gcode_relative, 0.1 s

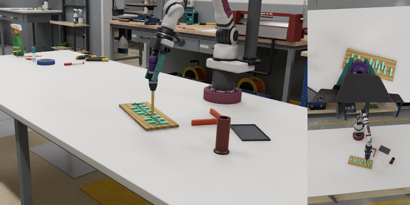R 480 53 933, 34 -7 -94, -17 -99 1, 32. Camera 1346 1030 1213, -64 -71 -27, -75 66 2

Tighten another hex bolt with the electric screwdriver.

G91 G1 X0.0 Y0.0 Z0.0 A0.0 B0.0 C0.0 S26.4
